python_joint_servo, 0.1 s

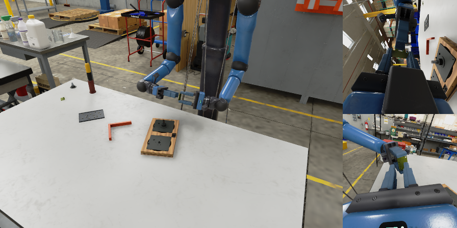R joints 8 -5 85 89 -98 61, 392 -36 168, 0 100 0, 94 0 34, 21. L joints 0 -15 89 103 -72 142, 397 8 169, 35 -93 13, 33 -1 -94, 40. Torso joints 718. Base. Camera 1395 500 791, -73 -41 -55, -49 87 1
right.servo_j([0.138, -0.081, 1.488, 1.545, -1.707, 1.062])
right.gripper.move(0.021)
left.servo_j([-0.004, -0.255, 1.548, 1.804, -1.264, 2.484])
left.gripper.move(0.040)
torso.move(0.718)
base.move(0.000, 0.000, 0.000)

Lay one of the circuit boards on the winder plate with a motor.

right.servo_j([0.107, -0.081, 1.488, 1.546, -1.685, 1.069])
right.gripper.move(0.026)
left.gripper.move(0.034)
